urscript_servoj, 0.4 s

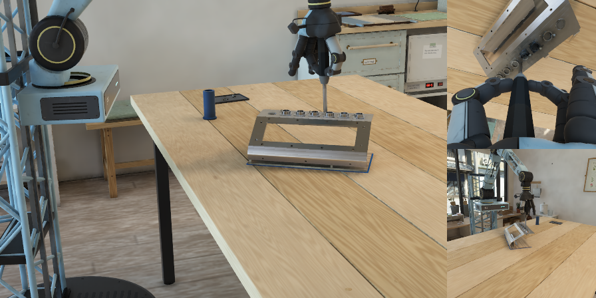R joints -4 30 2 100 -2 46 -109, 744 61 220, 7 -1 -100, -43 90 -3, 21, tips 0 -26 158, 30 106 171, 0 19 160, -30 94 176. Torso joints 464. Camera 408 -1680 579, 3 95 -31, 100 -4 -3
servoj([-0.0647, 0.5156, 0.0376, 1.7461, -0.0391, 0.8085, -1.8953])
rq_move(219)
set_thumb([0.000, -0.026, 0.158])
set_index([0.030, 0.106, 0.171])
set_middle([0.000, 0.019, 0.160])
set_ring([-0.030, 0.094, 0.176])
set_torso([0.464])

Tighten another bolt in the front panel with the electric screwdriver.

servoj([0.0265, 0.4768, 0.0947, 1.8253, 0.0391, 0.7004, -1.9890])
rq_move(244)
set_thumb([0.000, -0.013, 0.152])
set_middle([0.000, -0.001, 0.150])
set_ring([-0.030, 0.095, 0.176])
